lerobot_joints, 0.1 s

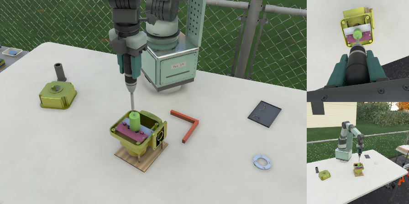R joints -41 26 16 89 -7 66 29, 301 368 375, 0 0 -100, -50 86 0, 36. Camera 514 995 810, -32 -69 -65, -91 42 0
{"j1.pos": -41.3, "j2.pos": 25.5, "j3.pos": 16.1, "j4.pos": 89.3, "j5.pos": -7.5, "j6.pos": 66.1, "j7.pos": 28.8, "grip.pos": 38}

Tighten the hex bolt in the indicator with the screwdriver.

{"j1.pos": -41.3, "j2.pos": 25.6, "j3.pos": 16.1, "j4.pos": 89.4, "j5.pos": -7.5, "j6.pos": 65.9, "j7.pos": 28.8, "grip.pos": 0}
